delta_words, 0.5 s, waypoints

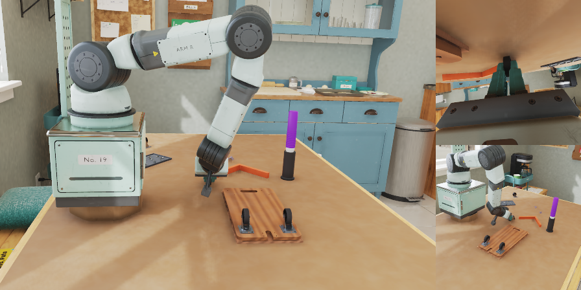R -9 422 1176, -5 61 79, -100 0 -6, 11. Camera 453, 1 26 97, 100 -4 0

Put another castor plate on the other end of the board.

R right 22 up 48 near 15 tipnear 17 cw 3 tipright 3 close 11
